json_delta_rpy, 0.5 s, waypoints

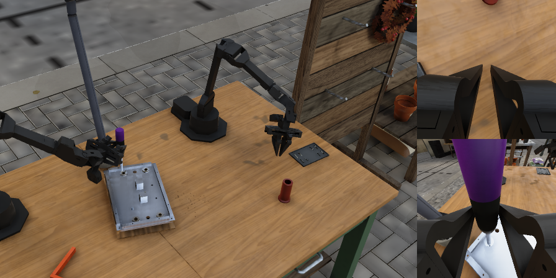R 159 -14 949, -28 89 -35, 95 30 0, 31. L 442 541 846, 20 -34 -92, -45 -87 22, 12. Camera 1455 -764 2194, -58 52 -63, 63 77 7

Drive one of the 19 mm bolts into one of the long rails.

{"right": {"position": {"x": -0.1, "y": -0.1, "z": -0.2}, "rotation": {"roll": 0.0, "pitch": -0.1, "yaw": 0.0}, "grip": 0.32}, "left": {"position": {"x": 27.1, "y": 115.7, "z": -38.9}, "rotation": {"roll": 10.1, "pitch": 14.7, "yaw": 18.7}}}
